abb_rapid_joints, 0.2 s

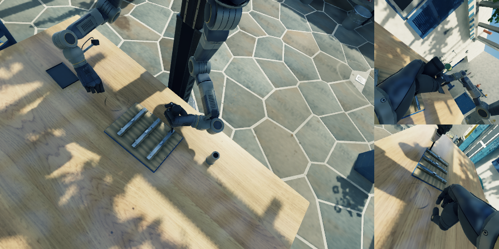R joints 52 28 -69 86 60 -80 -66, 432 -117 93, 0 0 -100, 13 99 0, 1, tips 18 35 106, 18 60 108, 6 44 74, -10 41 66, -22 40 59. L joints 51 -4 3 79 92 -114 -16, 322 206 208, -9 -99 7, -99 8 -13, 0, tips 36 -64 103, 20 -36 71, 5 -34 70, -9 -30 66, -22 -29 64. Torso joints 660. Base. Camera 662 452 907, -42 -15 -89, -63 76 17
T_ROB_R: MoveAbsJ [52.0,28.1,-68.7,85.7,59.7,-80.2,-66.3], vmax, fine, tool0;
T_ROB_R: g_MoveTo 1.5;
T_ROB_R: Set_thumb [17.7,35.1,106.4];
T_ROB_R: Set_index [18.1,59.6,107.8];
T_ROB_R: Set_middle [5.9,43.6,73.6];
T_ROB_R: Set_ring [-9.9,40.7,66.0];
T_ROB_R: Set_little [-21.7,39.6,59.4];
T_ROB_L: MoveAbsJ [50.7,-3.5,3.5,79.0,92.3,-113.7,-16.4], vmax, fine, tool0;
T_ROB_L: g_MoveTo 0.0;
T_ROB_L: Set_thumb [35.9,-63.5,102.6];
T_ROB_L: Set_index [19.7,-35.6,70.6];
T_ROB_L: Set_middle [5.2,-34.1,70.2];
T_ROB_L: Set_ring [-8.9,-29.7,65.7];
T_ROB_L: Set_little [-21.5,-29.0,63.9];
Set_torso [659.9];
Set_base [0.0,0.0,0.0];

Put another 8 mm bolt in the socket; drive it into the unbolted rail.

T_ROB_R: MoveAbsJ [52.0,28.1,-68.7,85.8,59.7,-80.3,-66.4], vmax, fine, tool0;
T_ROB_R: g_MoveTo 1.1;
T_ROB_R: Set_thumb [17.7,35.2,106.4];
T_ROB_R: Set_index [18.3,59.5,108.4];
T_ROB_R: Set_middle [5.8,43.8,74.0];
T_ROB_R: Set_ring [-9.9,40.8,66.1];
T_ROB_R: Set_little [-21.4,39.5,58.8];
T_ROB_L: MoveAbsJ [50.6,-3.6,3.4,78.8,92.2,-113.6,-16.6], vmax, fine, tool0;
T_ROB_L: Set_thumb [34.1,-65.6,101.5];
T_ROB_L: Set_index [21.2,-43.4,55.5];
T_ROB_L: Set_middle [4.9,-43.1,59.2];
T_ROB_L: Set_ring [-10.2,-42.5,57.4];
T_ROB_L: Set_little [-21.6,-41.0,46.9];
